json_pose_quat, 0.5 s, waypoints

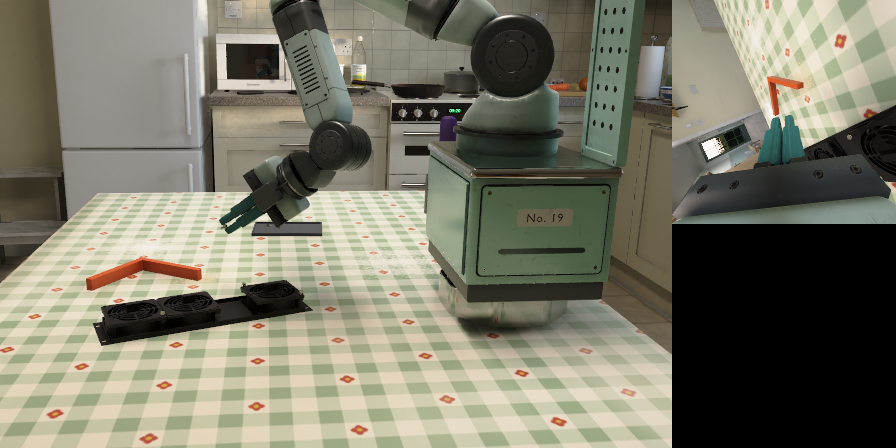R 420 -87 117, 74 -34 -58, -54 23 -81, 6. Camera 362 1009 400, -10 -96 -25, -100 10 1
{"arm": {"position": [0.420, -0.087, 0.117], "rotation": [0.242, -0.484, 0.747, -0.386], "gripper": 0.006}}

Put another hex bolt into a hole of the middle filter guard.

{"arm": {"position": [0.429, -0.008, 0.095], "rotation": [0.067, -0.711, 0.446, -0.539], "gripper": 0.000}}
